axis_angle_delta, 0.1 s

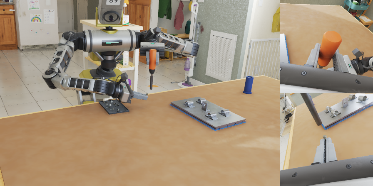R 529 43 811, 7 96 -28, 99 -11 -12, 3. L 537 70 978, 86 -31 -41, -35 -94 -1, 30. Base. Camera 1709 -435 1285, -88 34 -34, 34 94 4

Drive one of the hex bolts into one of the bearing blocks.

right position: 0.0 1.2 0.8; rotation: 0.72 -0.68 0.14 8.3; gripper: 0.0
left position: 0.0 0.0 0.1; rotation: -0.28 -0.96 -0.01 0.1; gripper: 2.0
base: 0.0 0.0 0.0
